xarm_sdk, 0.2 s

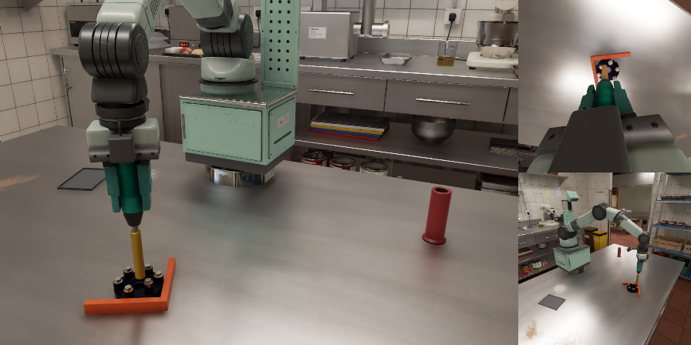R 593 125 188, -1 -1 -100, 56 -83 0, 33. Camera 1083 568 480, -84 -40 -36, -42 91 0
arm.set_servo_cartesian([592.9, 125.0, 187.9, -179.9, 0.6, 33.8])
arm.set_gripper_position(298)

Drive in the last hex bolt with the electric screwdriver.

arm.set_servo_cartesian([586.6, 131.2, 188.9, -179.9, 0.7, 33.8])
arm.set_gripper_position(0)
